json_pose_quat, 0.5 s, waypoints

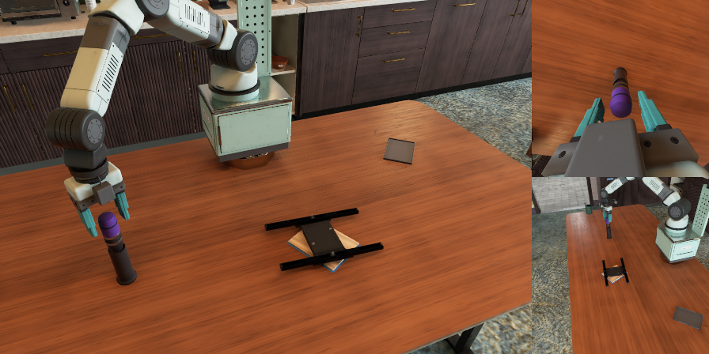R 418 -441 948, 0 0 -100, 42 -91 0, 62. Camera 1099 -329 1505, -76 28 -59, 35 94 -1
{"arm": {"position": [0.418, -0.441, 0.948], "rotation": [0.000, -0.976, -0.216, 0.002], "gripper": 0.062}}

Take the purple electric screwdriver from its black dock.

{"arm": {"position": [0.418, -0.441, 0.905], "rotation": [-0.001, -0.976, -0.216, 0.001], "gripper": 0.055}}
